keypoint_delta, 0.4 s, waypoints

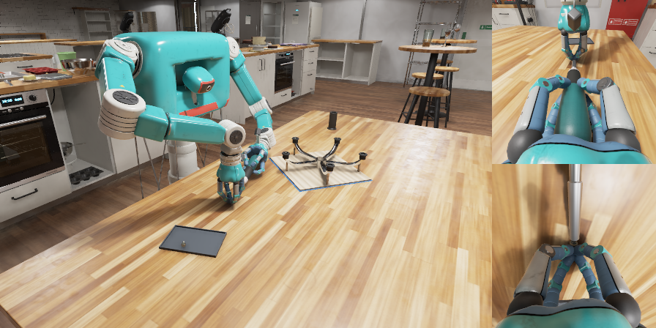R -46 498 844, 0 100 0, 44 0 -90, 4, tips 0 -9 122, 8 0 122, 0 8 122, -7 0 122. L 14 466 1014, -32 18 -93, -71 -70 11, 24, tips 0 16 122, 15 0 122, 0 -22 122, -22 0 122. Base. Camera 512, 0 41 91, 100 0 0

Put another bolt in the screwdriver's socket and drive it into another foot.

R500500500502500496498500504t500500500i498500499m500497499r503500499 L497499495510510499489490502t498485492i479493487m494533478r532493479
